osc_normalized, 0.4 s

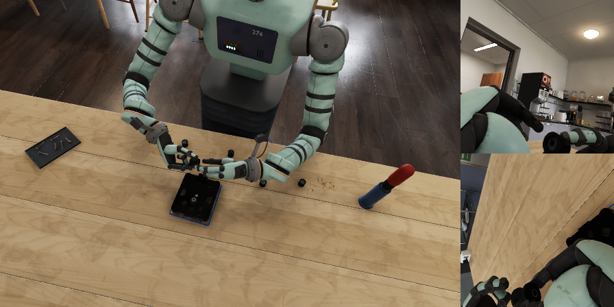R 526 -6 958, 0 98 20, 57 17 -81, 5, tips 14 26 105, 14 49 106, 6 38 53. L 528 19 965, 0 -97 -25, -82 14 -55, 21, tips 12 -16 104, 13 -63 105, 5 -36 62. Base. Camera 846 158 1554, -53 -12 -84, -32 94 7

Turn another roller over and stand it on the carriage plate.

[0.000, 0.000, 0.000, 0.000, 0.000, 0.000, 1.00, 0.000, 0.000, 0.000, 0.000, 0.000, 0.000, 0.000, 0.000, 0.000, 0.000, -0.076, -0.015, 0.015, -0.001, -0.001, 0.48, 0.000, 0.000, 0.000, 0.000, 0.000, 0.000, 0.000, 0.000, 0.000, 0.000, 0.000, 0.000]
